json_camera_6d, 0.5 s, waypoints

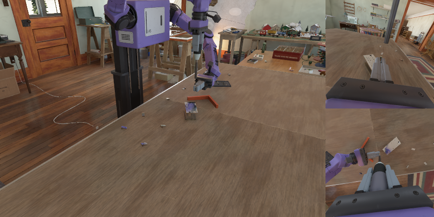R 162 -282 1042, 0 89 45, -54 38 -75, 34. L 171 -103 1139, -55 47 -69, -83 -25 49, 2. Base. Camera 524, 0 -89 -45
{"right": {"position": [0.162, -0.282, 1.042], "rotation": [0.843, 0.237, -0.482, -0.537, 0.380, -0.753], "gripper": 0.034}, "left": {"position": [0.171, -0.103, 1.139], "rotation": [-0.060, -0.848, -0.526, -0.834, -0.247, 0.494], "gripper": 0.002}, "base": [0.000, 0.000, 0.000]}

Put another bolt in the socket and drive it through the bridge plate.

{"right": {"position": [0.164, -0.265, 1.049], "rotation": [0.843, 0.237, -0.482, -0.537, 0.380, -0.753], "gripper": 0.024}, "left": {"position": [0.171, -0.103, 1.139], "rotation": [-0.062, -0.848, -0.526, -0.833, -0.246, 0.495], "gripper": 0.005}, "base": [0.000, 0.000, 0.000]}
